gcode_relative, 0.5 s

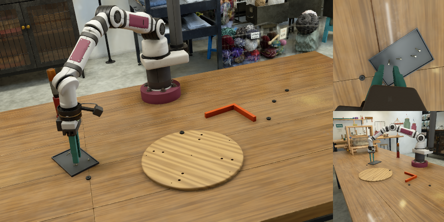R 400 -367 38, -2 -8 -100, -97 23 0, 20. Camera 1395 -280 634, -88 19 -45, 26 96 -10

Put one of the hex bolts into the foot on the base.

G91 G1 X-0.3 Y-5.0 Z-5.1
